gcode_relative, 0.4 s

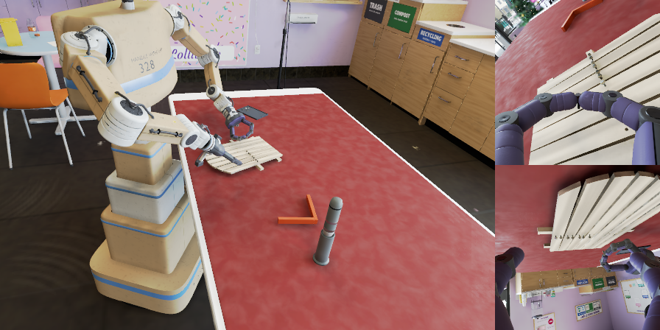R 392 -57 107, 24 72 -65, -87 45 18, 110, tips 0 -64 146, 0 63 147. L 414 165 63, 70 -66 -29, -70 -54 -47, 1, tips 0 10 130, 0 -8 131. Base. Camera 693 -1058 758, -18 81 -56, 97 25 6

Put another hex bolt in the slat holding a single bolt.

T1 G91 G1 X0.0 Y-0.3 Z0.0
T2 G91 G1 X4.3 Y-16.2 Z1.6 A-10.6 B6.1 C2.8 S0.4
